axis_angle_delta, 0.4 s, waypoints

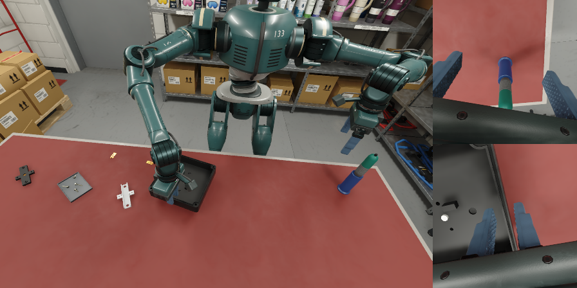R 571 -252 77, 3 0 -100, 97 -25 3, 24. L 410 291 258, 0 1 -100, -94 34 0, 100. Base. Camera 901 -111 677, -70 -2 -71, -8 100 5

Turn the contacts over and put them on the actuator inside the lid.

right position: 0.0 -0.1 3.5; rotation: -0.11 0.95 0.30 0.1
left position: 0.0 0.0 0.0
base: 0.0 0.0 0.0
